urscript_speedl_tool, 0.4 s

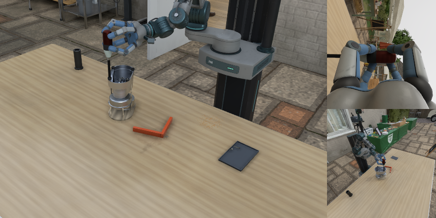R -196 535 1311, -82 1 -58, -41 -72 57, 49, tips 0 -34 156, 33 0 156, 0 35 156, -33 0 156. Base. Camera 888, 2 54 84, 100 -3 0

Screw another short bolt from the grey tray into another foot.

speedl(in_tool([0.002, -0.003, 0.003, 0.00, 0.00, 0.00]), a=5)
rq_move(200)
set_thumb([0.000, 0.000, 0.000])
set_index([0.000, 0.000, 0.000])
set_middle([0.000, 0.000, 0.000])
set_ring([0.000, 0.000, 0.000])
set_base([0.000, 0.000, 0.000])
